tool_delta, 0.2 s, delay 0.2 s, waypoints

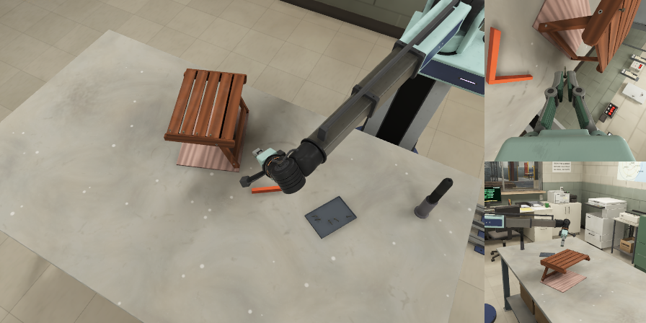R 54 981 676, -29 63 72, -48 -75 46, 6. Base. Camera 1177, 0 83 55, 100 0 0

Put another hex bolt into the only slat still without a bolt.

R511532508487494461494 B500500500
